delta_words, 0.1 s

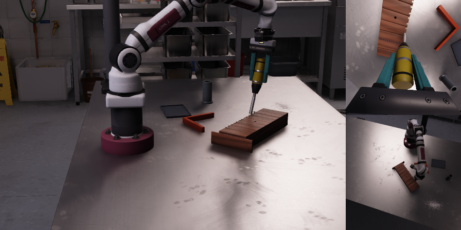R 297 450 1840, -9 99 -5, -89 -6 46, 37. Camera 621, 0 30 95, 100 1 0

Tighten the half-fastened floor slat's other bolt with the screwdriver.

R left 5 up 11 near 5 tipaway 4 tipright 3 close 10
